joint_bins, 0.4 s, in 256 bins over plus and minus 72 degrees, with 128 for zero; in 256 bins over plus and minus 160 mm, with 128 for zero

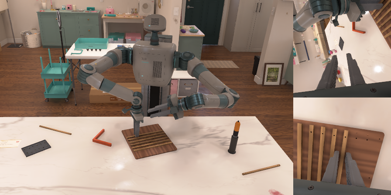R joints 92 16 -114 113 -98 68 155, 484 -20 790, 0 0 -100, -84 -54 0, 17. L joints 67 45 -56 94 -56 63 -143, 642 102 1053, 0 -91 -42, 0 42 -91, 24. Torso joints 666. Base. Camera 1860 318 1775, -87 -18 -45, -21 98 3

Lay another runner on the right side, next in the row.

133 129 130 130 133 130 127 35 128 128 128 128 128 128 128 48 128 128 128 128
